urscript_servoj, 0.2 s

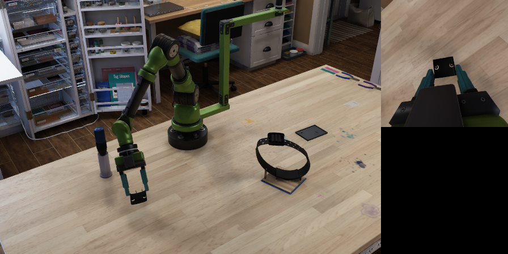R joints 51 28 -23 119 69 49 -124, 252 -374 831, 62 -15 -77, -41 -90 -15, 54. Camera 1307 -844 1757, -72 47 -52, 56 83 -3
servoj([0.8922, 0.4962, -0.3989, 2.0815, 1.2046, 0.8630, -2.1624])
rq_move(108)

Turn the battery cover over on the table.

servoj([0.7835, 0.4321, -0.4393, 2.0328, 0.8299, 0.9334, -1.8995])
rq_move(115)
